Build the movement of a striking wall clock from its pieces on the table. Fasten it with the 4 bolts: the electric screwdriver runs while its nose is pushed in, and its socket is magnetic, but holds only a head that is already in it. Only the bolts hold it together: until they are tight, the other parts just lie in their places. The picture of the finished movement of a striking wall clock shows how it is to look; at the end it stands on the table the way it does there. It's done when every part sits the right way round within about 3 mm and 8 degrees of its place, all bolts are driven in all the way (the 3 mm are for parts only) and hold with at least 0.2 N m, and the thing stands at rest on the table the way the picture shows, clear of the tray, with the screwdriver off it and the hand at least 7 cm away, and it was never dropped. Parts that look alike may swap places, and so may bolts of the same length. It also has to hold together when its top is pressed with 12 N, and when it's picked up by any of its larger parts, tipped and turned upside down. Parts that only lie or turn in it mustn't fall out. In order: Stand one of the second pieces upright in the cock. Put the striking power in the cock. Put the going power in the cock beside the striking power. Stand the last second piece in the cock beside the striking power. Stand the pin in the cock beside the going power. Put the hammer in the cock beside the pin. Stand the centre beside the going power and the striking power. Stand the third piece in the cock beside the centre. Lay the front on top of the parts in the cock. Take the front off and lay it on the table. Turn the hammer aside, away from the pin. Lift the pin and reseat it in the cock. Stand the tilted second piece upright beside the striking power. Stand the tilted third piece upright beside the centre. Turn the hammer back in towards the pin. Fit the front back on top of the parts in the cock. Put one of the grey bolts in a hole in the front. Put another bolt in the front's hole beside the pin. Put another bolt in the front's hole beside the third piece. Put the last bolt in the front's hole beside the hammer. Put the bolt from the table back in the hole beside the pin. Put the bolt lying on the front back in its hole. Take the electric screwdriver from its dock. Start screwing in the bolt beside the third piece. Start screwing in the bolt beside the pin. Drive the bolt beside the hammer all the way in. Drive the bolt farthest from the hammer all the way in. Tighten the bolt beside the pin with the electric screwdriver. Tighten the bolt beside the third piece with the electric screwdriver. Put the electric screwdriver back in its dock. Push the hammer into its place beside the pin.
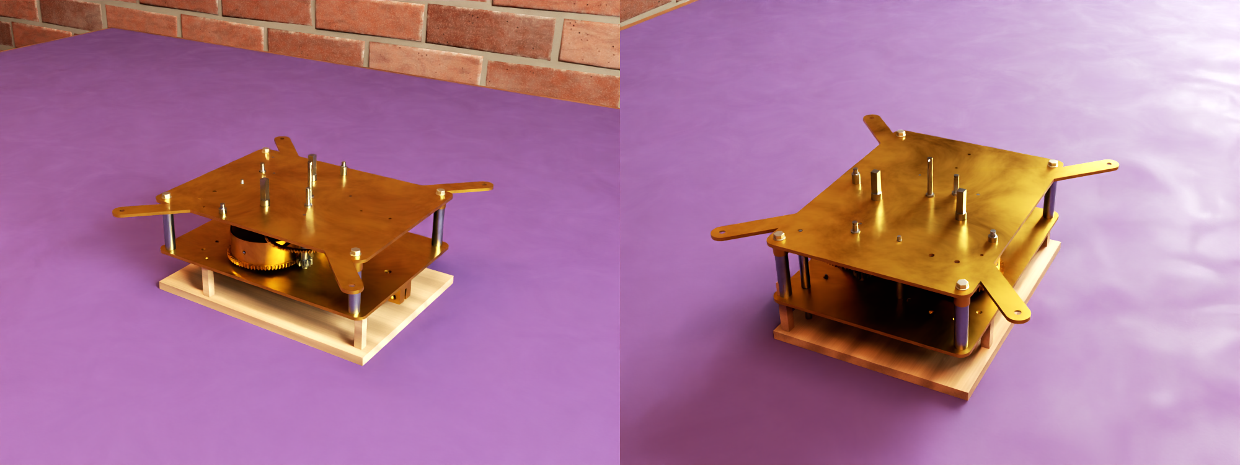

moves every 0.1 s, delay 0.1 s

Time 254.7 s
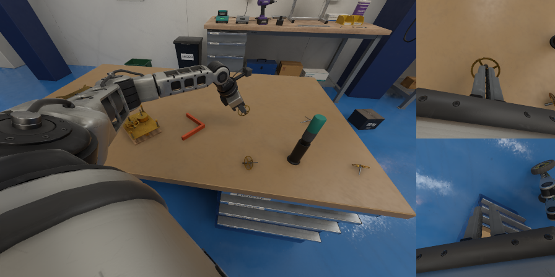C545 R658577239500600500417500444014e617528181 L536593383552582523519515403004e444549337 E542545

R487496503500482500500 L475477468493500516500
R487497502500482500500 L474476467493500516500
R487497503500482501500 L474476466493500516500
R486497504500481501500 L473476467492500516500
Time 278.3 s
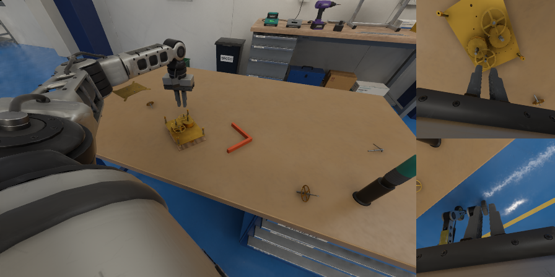C545 R620568247500600500573500432014e616525176 L472594393501600500401501516014e430539334 E542545

hold
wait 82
L500493500
L500483500
L500477500
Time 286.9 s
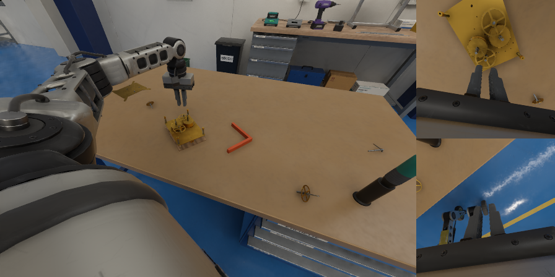C545 R620568247500600500573500432014e616525176 L472592393501600499401501516014e430538334 E542545

L500478500
L500484500
hold
hold
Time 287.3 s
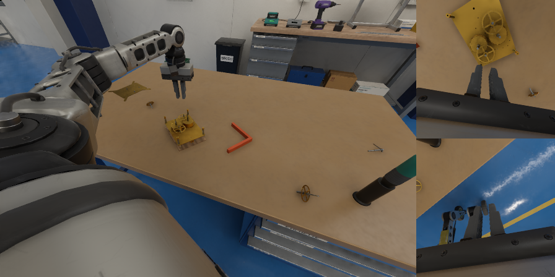C545 R620568247500600500573500432014e616525176 L472584393501600500401501516014e431536335 E542545

hold
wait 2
R500500499 L502500500 B497500496
R501500495500501500500 L508500501500501500500 B490500485
R503500485500503500500 L520499502500503500500 B480501469
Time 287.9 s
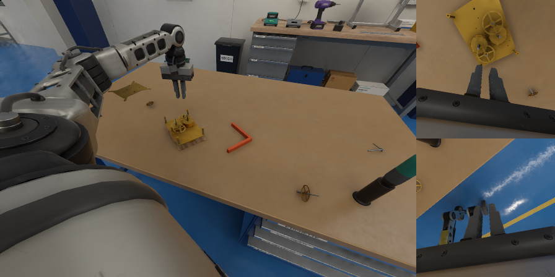C545 R620568247500600500573500432014e616525176 L472584393501600499401501516014e431536335 E542545

R505499474500506500500 L532498501500505500500 B469501453
R505499470500507500500 L538499500500506500500 B462502441
R504500473501506500500 L535499499501506500500e526498508 B457502435
R502500481500504500500 L526500500501505501500 B456503433
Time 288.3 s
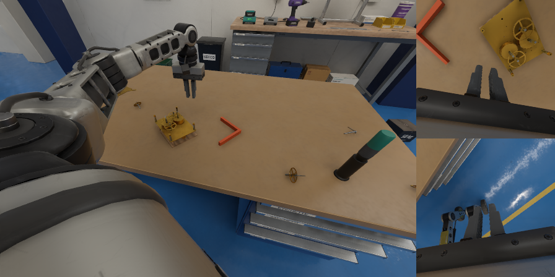C545 R621568238500600500568500427014e614526168 L485584394501600499403501523014e440538338 E542545

R500500489 L514500501 B458503435
R500500498 L503501501 B462502441
R499500508500499500500 L491501501500498499500 B469501452
R498500516500497500500 L478500500500496499500 B478501467
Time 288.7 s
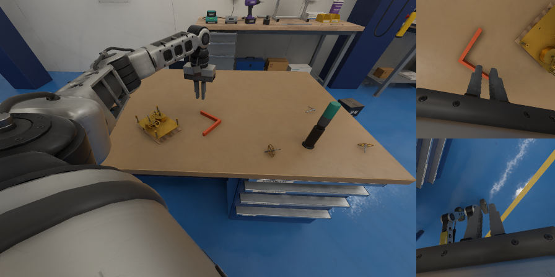C545 R622569233500600500566500424014e612527163 L492585394500600499404500527014e446538340 E542545

R496500525500495500500 L467501501500495500500 B489501483
R495500530499494500500 L462502501500494500500 B497500494
R496500526499494500500 L468501499499495500500 B497500497
R498500514 L482500498499497500500 B492500493
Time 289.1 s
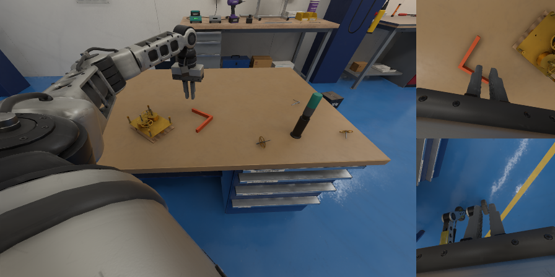C545 R621569242500600500570500429014e615526171 L479585394500600500402500520014e436537337 E542545

R499500502 L495499498 B485500488
R501500495501501500500 L505499499500501500500 B480500484
R502500492 L509499500 B476500480
R501500492500502500500 L510500501500502500500 B472501476
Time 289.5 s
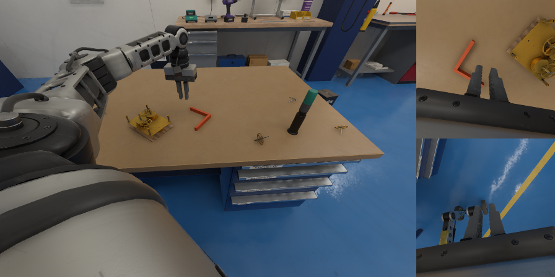C545 R620569245500600500572500431014e616526174 L475585393500600499402501518014e433537336 E542545

R501500492 L511500501 B467501473
R501499492500502500500 L510500501501502500500 B463501469
R501499492 L510499500 B460501466
R502500492500501500500 L510499500500502500500 B456501463
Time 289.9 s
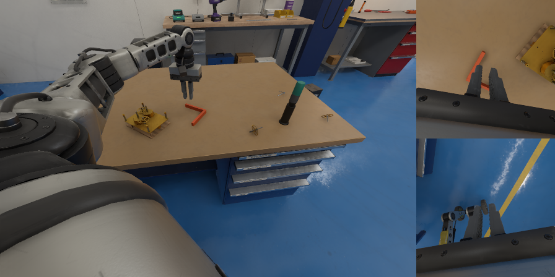C545 R621569242500600500571500429014e613527168 L479585394500600499402500520014e437538336 E542545

R501500493500502500500 L509500500 B452502459
R501500492 L509500500500501500500 B448502456
R501499493500501500500 L509500500500501500500 B445502454
R501500494500501500500 L508500500500502500500 B442503451
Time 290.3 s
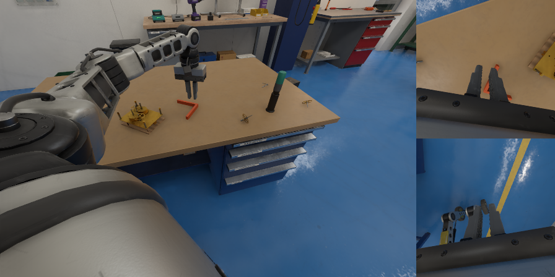C545 R621569238500600500569500427014e614527168 L484585394500600499403500522014e440538338 E542545

R500500494 L507500500 B439503448
R500499494500501500500 L506500500 B437503446
R501499495500502500500 L507500499500501500500 B434503445
R501500496 L507500500 B432504443
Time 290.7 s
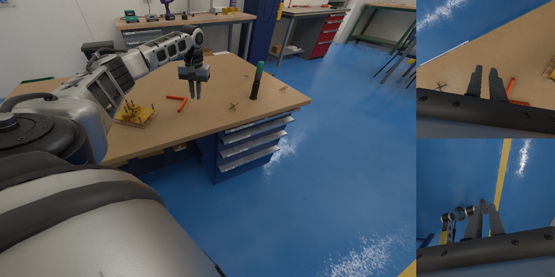C545 R622569236500600500568500426014e613527165 L488585394500600499403500524014e443538339 E542545

R500500496 L505500500501501500500 B430504441
R500500496 L504499500501501499500 B429504440
R500500497500501500500 L504500499 B428504439
R500500497 L504500500500501500500 B427504438
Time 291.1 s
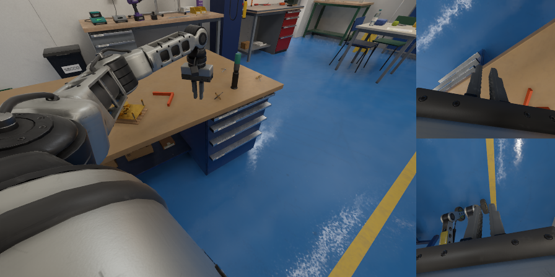C545 R622569234500600500566500425014e612527164 L490585394500600499403500526014e444538339 E542545

L503500500 B426504437
R500500498 L502500500 B426504437
B426505437
B426505438
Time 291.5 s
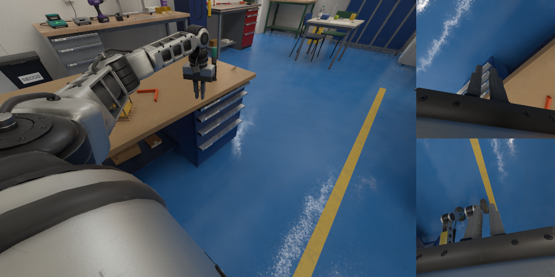C545 R622569233500600500566501425014e612527163 L492585394500600499404500527014e446538339 E542545

B426504438
R500499501 L499500500 B427504438
B429504439
R499499502 L498500500 B430504441
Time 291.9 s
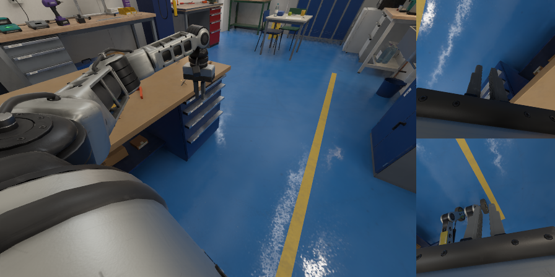C545 R622569233500600500566501425014e612527163 L492585394500600499404500527014e446538340 E542545

R499500503 L496501501 B432503443
R499500503 L495500500500499500500 B434503444
R500500504500499500500 L496500500 B436503446
R500500505 L495500501500499500500 B438503448
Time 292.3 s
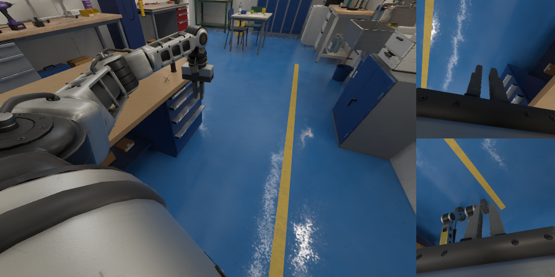C545 R622569234500600500566501425014e612527164 L490585394500600499403500526014e445538339 E542545

R499500505 L494500501 B441503450
R499500505499499500500 L494501501500499500500 B444503452
R499500506 L493501501 B448502456
R499500506500499500500 L492501500500499499500 B451502459
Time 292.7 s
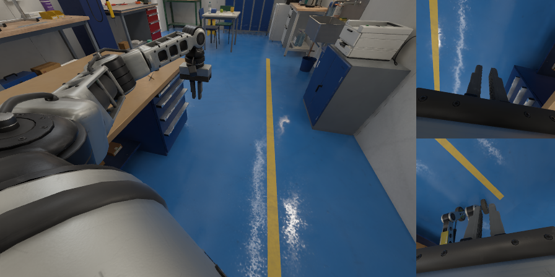C545 R622569236500600500567500426014e613527166 L488585394500600500403500525014e443538339 E542545

R499500506500498500500 L492500500500498499500 B455501462
R499500506 L491500500 B459501465
R499501507500499500500 L492500500500499500500 B463501468
R499501508500499500500 L491501501500499500500 B466501471
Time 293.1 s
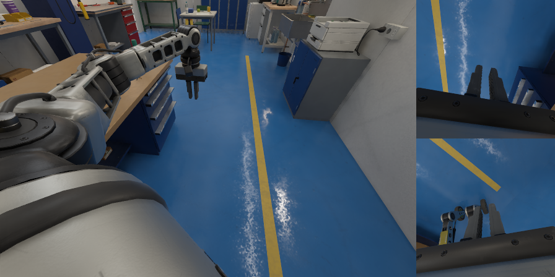C545 R622569238500600500569500427014e614527168 L484585394501600500403501523014e440538338 E542545

R498500508500498500500 L490501501500498500500 B471501475
R499500508500498500500 L490500500499498500500 B475501479
R499500509500498500500 L490501500499498500500 B480500483
R499500508 L489501499500498501500 B485500487
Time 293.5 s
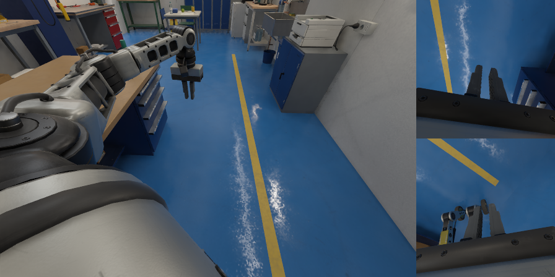C545 R621569241500600500570500429014e615527171 L480585394501600499402501521014e437538337 E542545

R499500508500498500500 L489500499 B489500491
R499500509 L489500500500498500500 B494500495
R498500508500498500500 L489500500 B497500498
R499500506 L493500499500499500500 B495500498
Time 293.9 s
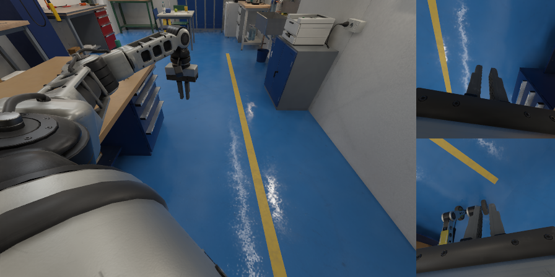C545 R620569245500600500572500431014e616527174 L475585394500600499402500518014e433538336 E542545

B489500495
R500500497 L501499500 B482500491
R501500494500501499500 L506500500500501500500 B476500488
R501500493 L509500500 B470500485
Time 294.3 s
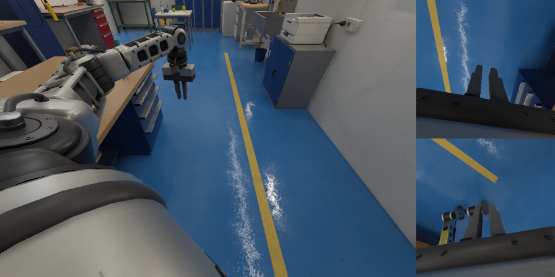C545 R620569246500600500573500432014e616527175 L474585393500600499401500517014e432537335 E542545

R501499494500501500500 L508499500500501500500 B464501482
R501499493500502500500 L508499500500502500500 B458501479
R500500493500502500500 L508500501 B453501476
R501500494 L507500500500501500500 B448501474
